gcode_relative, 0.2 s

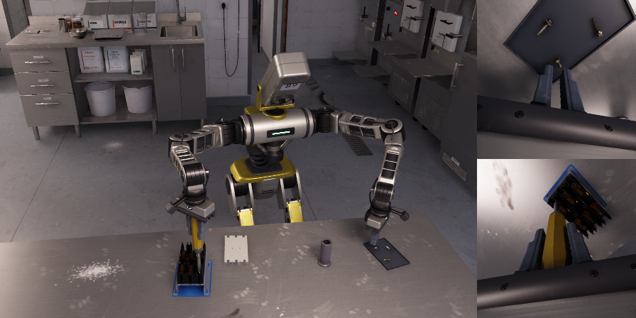R 542 -433 999, 0 0 -100, -78 -63 0, 30. L 517 225 800, 0 -1 -100, 62 -78 1, 12. Base. Camera 1615 -610 1864, -84 24 -49, 28 96 0

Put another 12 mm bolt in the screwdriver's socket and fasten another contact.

T1 G91 G1 X0.2 Y-0.4 Z-1.7 A0.0 B0.0 C0.0 S0.0
